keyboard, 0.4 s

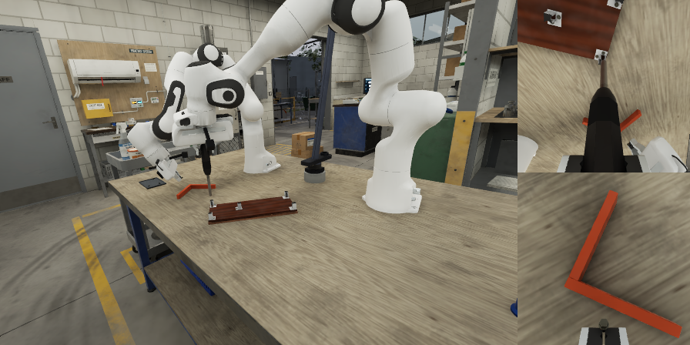R -389 336 1059, 51 85 13, 23 0 -97, 2. L -200 172 838, -11 96 26, -92 0 -39, 28. Camera 1168, -2 30 95, 100 7 0

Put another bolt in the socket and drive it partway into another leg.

R> d79 r9 s49 i1 e16 l12 x2 L> d5 r4 w1 x28
